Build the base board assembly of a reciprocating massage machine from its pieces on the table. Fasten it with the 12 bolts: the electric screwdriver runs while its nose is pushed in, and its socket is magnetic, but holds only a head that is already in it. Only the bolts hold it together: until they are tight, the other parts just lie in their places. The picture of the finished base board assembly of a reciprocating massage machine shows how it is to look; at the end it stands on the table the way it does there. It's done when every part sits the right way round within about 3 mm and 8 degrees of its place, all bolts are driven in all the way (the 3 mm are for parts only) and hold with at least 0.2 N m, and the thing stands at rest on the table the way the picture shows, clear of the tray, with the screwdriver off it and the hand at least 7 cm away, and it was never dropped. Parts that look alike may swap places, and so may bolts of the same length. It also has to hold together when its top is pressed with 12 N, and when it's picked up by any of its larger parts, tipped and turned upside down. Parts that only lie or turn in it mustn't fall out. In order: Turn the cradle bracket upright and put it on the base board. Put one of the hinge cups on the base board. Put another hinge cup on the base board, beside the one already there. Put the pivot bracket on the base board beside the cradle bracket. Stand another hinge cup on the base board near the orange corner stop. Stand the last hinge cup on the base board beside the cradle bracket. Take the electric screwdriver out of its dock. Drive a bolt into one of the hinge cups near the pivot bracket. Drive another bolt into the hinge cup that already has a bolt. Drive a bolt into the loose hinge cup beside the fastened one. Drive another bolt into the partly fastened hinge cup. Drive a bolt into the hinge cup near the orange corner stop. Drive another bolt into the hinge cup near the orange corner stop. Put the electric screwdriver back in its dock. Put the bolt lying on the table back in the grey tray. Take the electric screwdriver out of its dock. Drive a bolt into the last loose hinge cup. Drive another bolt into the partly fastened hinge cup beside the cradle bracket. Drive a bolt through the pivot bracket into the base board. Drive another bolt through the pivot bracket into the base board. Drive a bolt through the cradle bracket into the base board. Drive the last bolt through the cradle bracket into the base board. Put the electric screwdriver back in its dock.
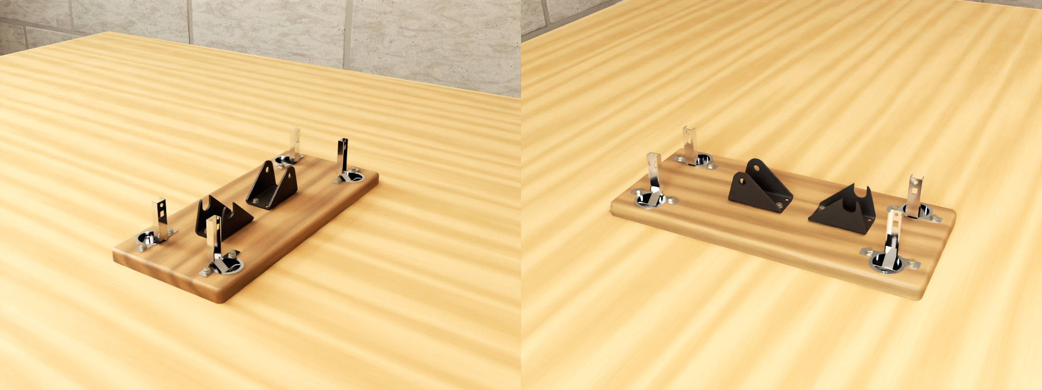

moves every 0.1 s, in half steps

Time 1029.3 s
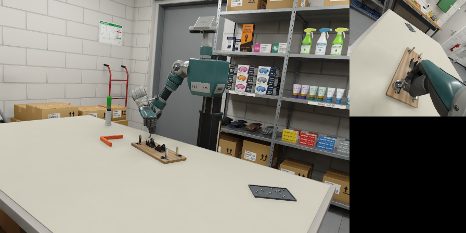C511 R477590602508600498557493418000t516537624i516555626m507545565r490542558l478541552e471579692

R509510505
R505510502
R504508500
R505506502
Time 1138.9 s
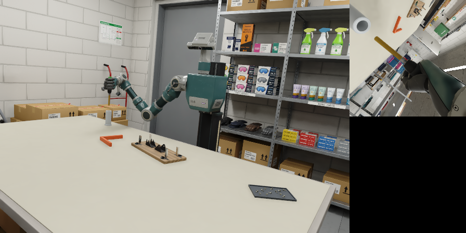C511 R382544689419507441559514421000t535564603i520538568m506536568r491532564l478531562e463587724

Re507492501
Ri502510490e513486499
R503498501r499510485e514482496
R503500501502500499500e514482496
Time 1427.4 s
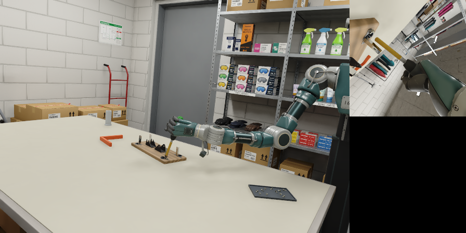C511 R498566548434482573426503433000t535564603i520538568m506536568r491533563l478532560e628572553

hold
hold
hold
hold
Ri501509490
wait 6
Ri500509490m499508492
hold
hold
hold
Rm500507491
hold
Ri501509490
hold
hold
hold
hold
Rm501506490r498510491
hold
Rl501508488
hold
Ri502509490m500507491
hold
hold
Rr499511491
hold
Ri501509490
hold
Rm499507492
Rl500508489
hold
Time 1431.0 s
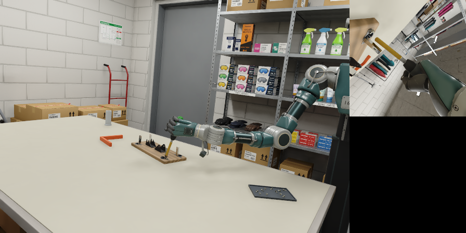C511 R498566548434482573426503433000t535564603i520538568m505536568r491533563l478532560e628572553

hold
hold
hold
Ri500509490
hold
hold
hold
Rr499510490
hold
hold
hold
Ri501509489
hold
Rm500507492
hold
hold
Ri502509490
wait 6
Ri501509490
hold
hold
Rl500508488
hold
hold
Ri500509490
hold
hold
hold
hold
Rm501507492
hold
hold
Ri501509489
Rm500507492
hold
hold
hold
Rm499507492
hold
Ri502509490
Rm500507491
hold
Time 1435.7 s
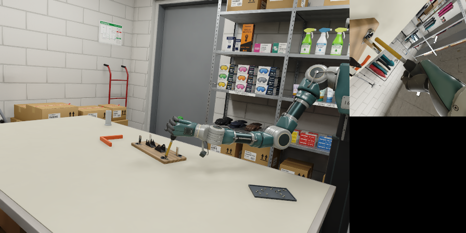C511 R498566548434482573426503433000t535564603i520538568m505537568r491533563l478531560e628572553

Rr499511491
hold
Ri501509490
hold
hold
hold
hold
Rl501509489
hold
Ri500509490
hold
hold
hold
hold
Rl500508488
hold
hold
hold
Ri501509489
hold
Rr498510490
hold
hold
hold
Ri502509490r499510490
hold
hold
hold
hold
Rl500508489
hold
hold
Ri501509490
hold
hold
hold
Ri500509489
hold
hold
Rl500508488
hold
hold
hold
Ri501509490r499511491
hold
hold
Rm500507492
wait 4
Ri502509489
hold
hold
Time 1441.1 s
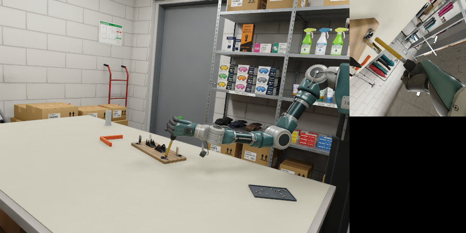C511 R498566548434482573426503433000t535564603i520538567m506536568r491533563l478531560e628572553

Rr499510490
hold
hold
Ri501509490
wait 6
Ri500509490
hold
hold
hold
hold
Rm499508492
Ri501509490l501509488
hold
hold
hold
hold
hold
Rm500507491r499511491
hold
Rl500508489
hold
Rm500507491
Ri502509490
hold
hold
hold
hold
hold
Ri501509490
Rr498510490
hold
hold
Rm501507491
Ri500509489
hold
Rm500507491
hold
hold
hold
hold
Rr499510491
Ri501509490m499507491
Rl500508489
hold
hold
Rm500507492
hold
hold
hold
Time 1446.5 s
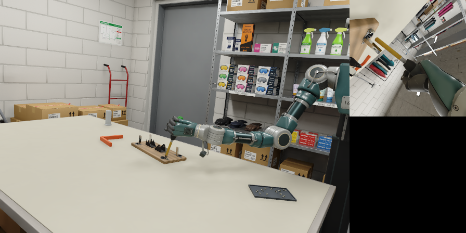C511 R498566548434482573426503433000t535564603i520538568m505536568r491533563l478532560e628572553

hold
Ri502509489
hold
hold
hold
Rr500510490l500508488
hold
Ri501509490
hold
hold
Rr499510491
hold
Rr498510491
Ri500509490
hold
hold
hold
Rm500508492
hold
hold
hold
Ri501509490
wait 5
Rm500507492
Ri502509489l501509489
hold
hold
Rr499510490
hold
hold
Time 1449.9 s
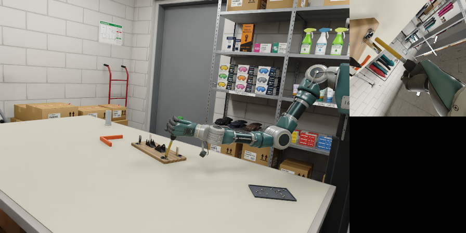C511 R498566548434482573426503433000t535564603i520538568m506537568r491533563l478532560e628572553

Ri501509490
hold
hold
Rl500508489
hold
Ri500509490
Rm500507491r499511491
hold
hold
hold
hold
hold
Rl500508488
Ri501509489
Rr499510490
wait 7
Rm500507492
hold
Ri502509490
hold
hold
hold
hold
Rm499508492
hold
Ri501509489
hold
hold
Ri500509490m500507492
hold
Rr498510491
hold
hold
hold
Rm500507491
hold
hold
Ri501509490
Rr499510491
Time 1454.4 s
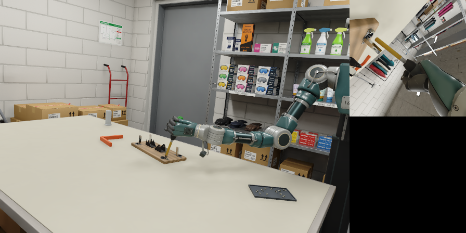C511 R498566548434482573426503433000t535564603i520538567m505536567r491533563l478532560e628572553

hold
hold
hold
hold
Ri502509489
Rr499510490
hold
hold
hold
hold
Ri501509490
hold
hold
hold
hold
hold
Ri500509490
hold
hold
Rm500508492
hold
hold
Rr499511491
hold
Ri501509489
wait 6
Rr499510490
hold
Ri502509489
hold
hold
hold
hold
Rm500507492
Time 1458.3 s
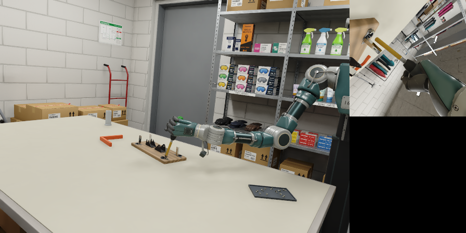C511 R498566548434482573426503433000t535564603i520538568m506537568r491533563l478532560e628572553

Ri501509490
hold
hold
hold
hold
Ri500509490
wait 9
Ri501509489
hold
hold
hold
hold
hold
hold
Rl501509489
hold
hold
Ri502509490
hold
Rr498510491l500508489
hold
hold
hold
Ri501509490
hold
hold
hold
Ri500509489m499507491
Rr499510491l500508489
hold
hold
hold
Rm500507492
hold
hold
hold
Rl500508488
Ri501509490
hold
Rr500510490
hold
hold
Ri502509489
hold
hold
Rr499510491
hold
Ri501509490m500508492r498510491
hold
hold
hold
hold
hold
Ri500509490
hold
hold
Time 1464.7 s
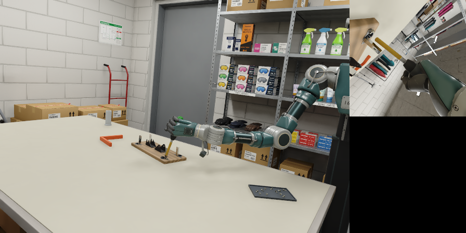C511 R498566548434482573426503433000t535564603i520538567m505537568r491533563l478532560e628572553

hold
hold
hold
Rr499510490
Ri501509489
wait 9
Ri502509489
hold
hold
hold
hold
Rm501507492l501509488
Ri501509490
hold
hold
Rm500507492
Rl500508488
Ri500509490m499507492
hold
Rr499511491
hold
hold
hold
hold
hold
hold
hold
Ri501509489
hold
hold
hold
Rr499510490
Rl500508489
hold
hold
hold
hold
hold
hold
hold
Ri502509490
hold
hold
hold
hold
hold
hold
Ri501509489
Rr498510491
hold
Ri500509490
hold
hold
hold
hold
hold
Rr499510490
hold
hold
Ri501509489
Rm501508492
Rl500508488
hold
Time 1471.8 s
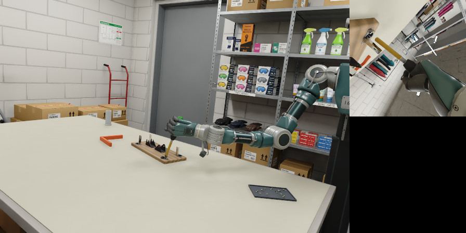C511 R498566548434482573426503433000t535564603i520538568m506537568r491533563l478532560e628572553

hold
hold
Rm500507492r499511491
hold
hold
Rm499508492
Ri502509490
Rr499510490
hold
hold
hold
hold
Ri501509489
hold
Rm500507492
hold
Ri500509490
hold
hold
hold
hold
hold
Rl501509488
hold
hold
hold
Ri501509489
Rl500508488
hold
hold
hold
hold
hold
hold
hold
hold
Ri502509490
hold
hold
hold
hold
hold
Ri501509490
hold
hold
Ri500509490r499511491
Rm500507491
Rl500508489
hold
hold
hold
Rm500507492
hold
hold
hold
Ri501509489r498510490
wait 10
Rr499510491
hold
Ri502509490
Rl500508488
hold
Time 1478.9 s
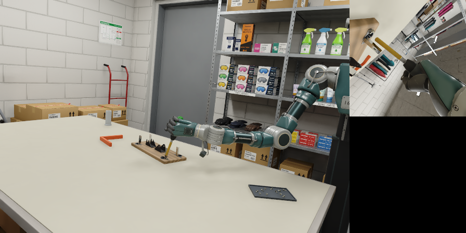C511 R498566548434482573426503433000t535564603i521538567m506537568r491533563l478531560e628572553

Rm500508492
hold
hold
Rr499510490
Ri501509489
hold
hold
Ri500509490
hold
hold
hold
hold
hold
Rm499508492
hold
hold
hold
hold
Ri501509489r499511491
Rl501509488
hold
Rm500507492
hold
hold
hold
hold
hold
Ri502509490
Rr499510490
Rm500507492
Rl500508489
hold
Ri501509490
hold
hold
hold
Ri500509490l500508489
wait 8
Ri501509489
hold
hold
hold
hold
hold
Rr498510491
hold
hold
